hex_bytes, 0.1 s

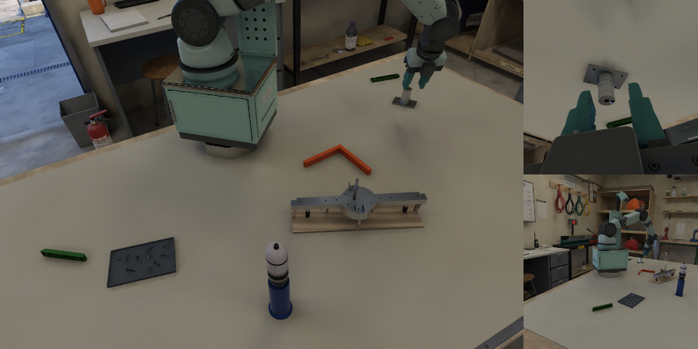R 426 555 971, 0 94 34, -100 0 1, 38. Camera 670, -5 68 73, 100 7 0

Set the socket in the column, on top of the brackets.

75D7D287C800800800987
